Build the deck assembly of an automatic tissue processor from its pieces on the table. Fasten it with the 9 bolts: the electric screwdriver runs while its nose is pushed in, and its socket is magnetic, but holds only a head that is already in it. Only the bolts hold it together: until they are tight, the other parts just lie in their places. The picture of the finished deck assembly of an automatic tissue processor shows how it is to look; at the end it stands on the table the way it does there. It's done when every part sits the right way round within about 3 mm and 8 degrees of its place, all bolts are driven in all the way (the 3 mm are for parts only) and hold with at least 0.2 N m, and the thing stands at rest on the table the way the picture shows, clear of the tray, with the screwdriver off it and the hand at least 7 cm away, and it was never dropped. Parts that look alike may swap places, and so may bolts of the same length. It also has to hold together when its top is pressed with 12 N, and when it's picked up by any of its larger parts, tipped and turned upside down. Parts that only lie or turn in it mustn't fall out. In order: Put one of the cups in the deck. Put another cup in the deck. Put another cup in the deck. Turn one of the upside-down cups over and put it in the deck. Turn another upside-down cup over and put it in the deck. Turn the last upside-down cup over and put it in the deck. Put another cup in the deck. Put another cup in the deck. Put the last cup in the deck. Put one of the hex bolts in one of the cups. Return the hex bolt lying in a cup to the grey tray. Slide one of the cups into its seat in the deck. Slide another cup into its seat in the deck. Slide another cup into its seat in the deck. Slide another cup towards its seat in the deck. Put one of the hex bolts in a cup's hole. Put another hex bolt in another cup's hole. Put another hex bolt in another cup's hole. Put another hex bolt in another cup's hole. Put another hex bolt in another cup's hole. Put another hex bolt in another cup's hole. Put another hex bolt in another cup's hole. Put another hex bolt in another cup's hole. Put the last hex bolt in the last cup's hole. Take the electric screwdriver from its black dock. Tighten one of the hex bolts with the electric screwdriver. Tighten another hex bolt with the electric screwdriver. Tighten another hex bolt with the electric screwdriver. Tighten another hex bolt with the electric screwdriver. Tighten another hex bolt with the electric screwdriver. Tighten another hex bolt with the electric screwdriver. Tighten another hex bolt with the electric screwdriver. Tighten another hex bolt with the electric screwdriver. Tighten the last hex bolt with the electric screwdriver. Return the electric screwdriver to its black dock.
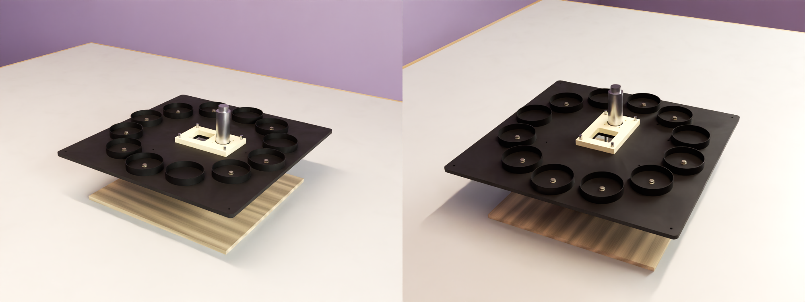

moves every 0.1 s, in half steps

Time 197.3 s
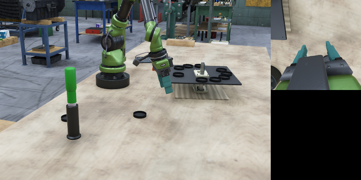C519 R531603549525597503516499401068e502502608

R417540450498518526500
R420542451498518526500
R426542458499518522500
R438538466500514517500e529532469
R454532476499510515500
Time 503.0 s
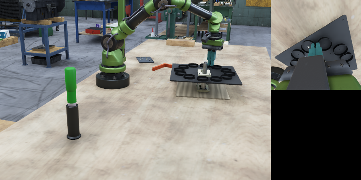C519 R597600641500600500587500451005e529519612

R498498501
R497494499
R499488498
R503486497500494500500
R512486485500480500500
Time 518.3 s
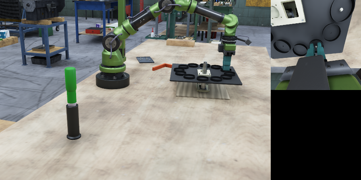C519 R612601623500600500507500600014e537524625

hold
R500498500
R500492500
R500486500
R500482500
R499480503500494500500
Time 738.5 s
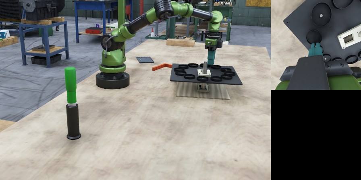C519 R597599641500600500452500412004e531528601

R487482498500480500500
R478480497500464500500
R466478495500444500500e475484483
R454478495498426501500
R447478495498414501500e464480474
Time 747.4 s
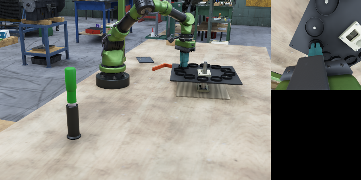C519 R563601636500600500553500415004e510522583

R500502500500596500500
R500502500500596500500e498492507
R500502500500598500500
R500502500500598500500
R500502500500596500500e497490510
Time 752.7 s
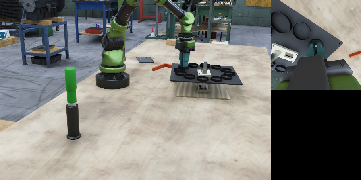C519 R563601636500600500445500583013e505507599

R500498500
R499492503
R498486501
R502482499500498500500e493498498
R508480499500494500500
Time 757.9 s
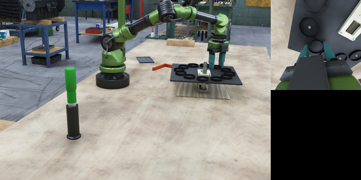C519 R604603638500600500411500454051e535531604

R500498500500500500490
R500500500500500500490
R500500500500500500490
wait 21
R498500501
hold
R499500503
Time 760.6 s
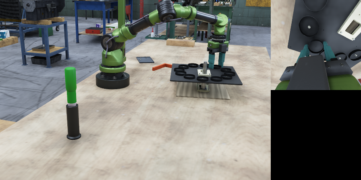C519 R603602638500600500411500454051e535531604

R499500503
R498498501
hold
R500500500
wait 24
R500500500500500500514
R500500500500500500512
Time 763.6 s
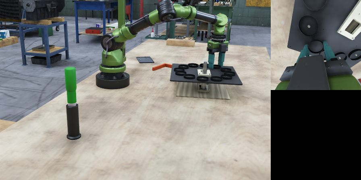C519 R603602638500600500411500454051e535531604

hold
hold
hold
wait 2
R500496500
R497490499
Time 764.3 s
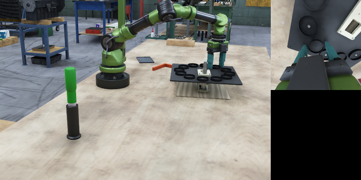C519 R603602638500600500411500454063e535531604

R499484498
R499480503500498500500
R496476512500490500500e496494501
R489478525500476500461
R478486541500456500500
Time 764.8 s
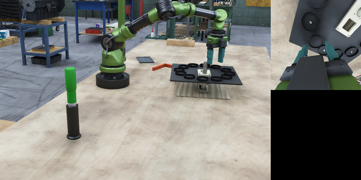C519 R602597640500600500414500449063e534529605

R468492562500438500500
R460500579499424498500
R455504590499416498500e505496520
R453504590499414498500
R448504590500414500500
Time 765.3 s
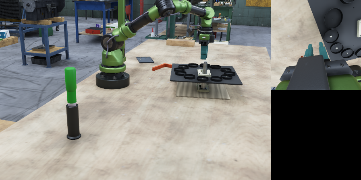C519 R591596662501600500473500404024e534526610

R448504588500414500500e512502528
R448506588499412498500
R445510587501414497500
R445512587502414499500e516510535
R443512585502414499500
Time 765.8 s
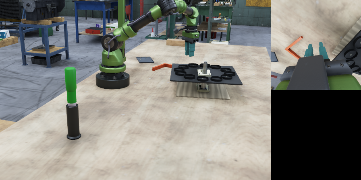C519 R577598684502600501546500411024e537527619

R440512584502416499500
R441512581502416499500e516514547
R439514582502414499500
R437514581502414499500
R436516579502416499500e511518557
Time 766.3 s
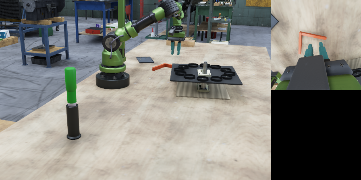C519 R559602709501600504598500481024e541530633

R436516577502416499500
R436516577502416499500
R434518578503416501500e501526571
R434520578503416501500
R432522574502414499500
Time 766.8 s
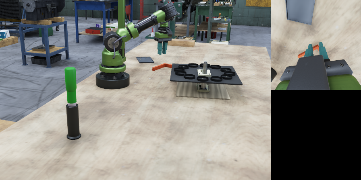C519 R541607731497600504581500558024e541536652

R429522571502414499500e485526575
R429522569503416501500
R430522568501416502500
R434526565501420502500
R439530557503428501500e470532565
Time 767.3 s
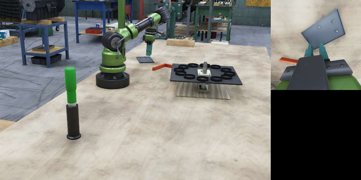C519 R522614750493600500514501599024e534543674

R452530544503444501500
R466526531502460499500
R482520517502478499500
R494514506
hold
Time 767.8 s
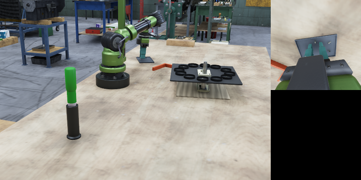C519 R514620758493600499482500598024e530548683

R502500499500500500500
hold
R500500500
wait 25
R500500500500500500491
R500502500500502500500
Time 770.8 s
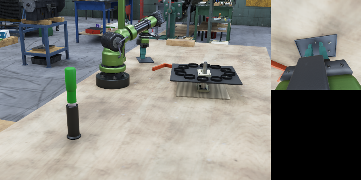C519 R514620758493600499482500598024e530548683

R500506500
R499510498500502500500
R499512498
R502510499
R502506499
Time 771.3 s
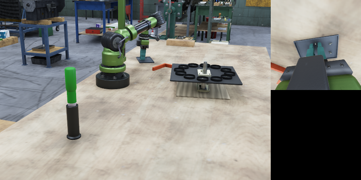C519 R514623757493600499483500599015e530549683

R500504500
hold
hold
R500500500500500500485
hold
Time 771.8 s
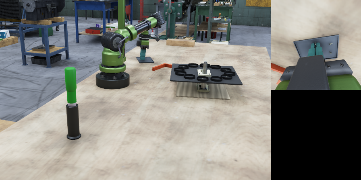C519 R514623757493600499483500599006e530549683

hold
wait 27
R499496498
R499492498
R500486500
R504482501500502500500
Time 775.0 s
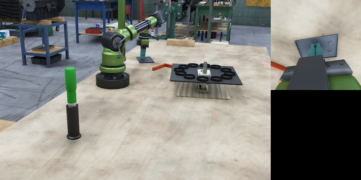C519 R514621757493600499483500599006e530548682

R514476497499506498500
R532474489501514496500e511486482
R554472477501524491500
R571470467501532489500
R581470459498538488500e517472458
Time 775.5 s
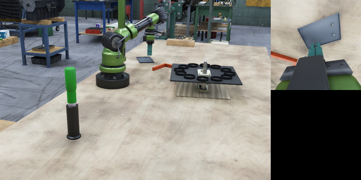C519 R527613751500600501504499600006e533543676

R585472452497540486500
R586472449497542484500
R585472445495544485500e509472463
R584474442493542486500
R582478436493542486500
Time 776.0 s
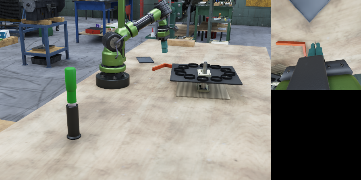C519 R551606736513599494543500590006e536535665

R578480431491544486500e505480466
R575482428491544486500
R572480427489544487500
R569480423488544489500
R566482420488544489500
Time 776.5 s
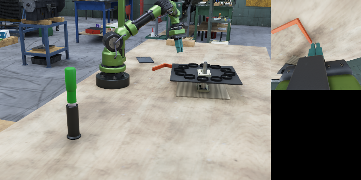C519 R571600715519596477577500564006e536530657

R562486415486544490500e504494480
R557486415484544491500
R552488412485544493500
R551488408485544494500
R548488405484544495500
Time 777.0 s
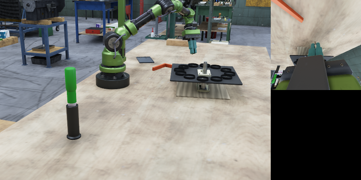C519 R586597691511590458597500526006e537528652

R542486405484544497500
R536486403484544497500e512512485
R533490400483544500500
R526496398482546502500
R521496400482546502500
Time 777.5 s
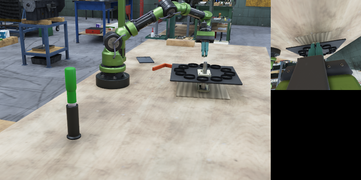C519 R595594663490582443598500482006e540532649

R517498403484542503500
R517500408487538505500
R513502421489532504500
R505504446491524503500
R500508468494514502500
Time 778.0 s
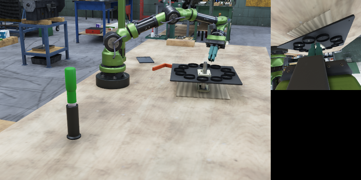C519 R598594643469575441589500454006e544539647

R500508487
R501506497
R501504502
hold
R498502501
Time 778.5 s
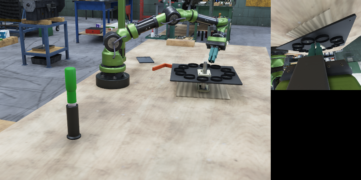C519 R598595642469574441588500453006e545540646

hold
R500500500
hold
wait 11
R500504500
R499508498
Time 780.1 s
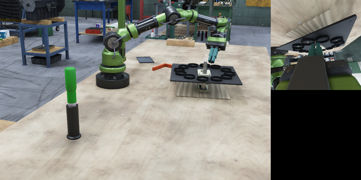C519 R598596642469574441588500453006e545540646

R499508496
R499506496
R499504496
R496502495
R496500493e501496485
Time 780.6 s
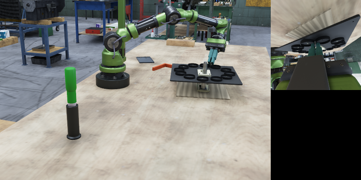C519 R597597641469575441588500453006e545540645

R497500492
R497502492
R498500494
R497500497
hold
